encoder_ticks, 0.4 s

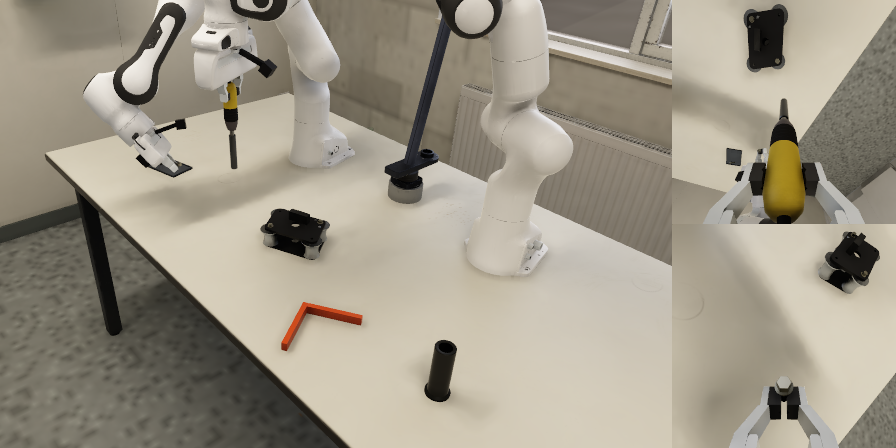R joints -22 27 14 116 22 72 7, 544 -347 121, -45 52 -73, 52 81 26, 5. L joints 25 17 24 89 -7 75 -13, 512 -101 387, 0 1 -100, 89 45 0, 31. Camera 1165 944 818, -58 -62 -53, -74 67 4
1799,2359,2212,3368,2296,2871,2124,5,2331,2243,2324,3064,1965,2905,1901,31

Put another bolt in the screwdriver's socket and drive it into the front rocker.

1837,2455,2247,3258,2393,3000,2279,0,2351,2305,2311,3017,1942,2893,1960,0
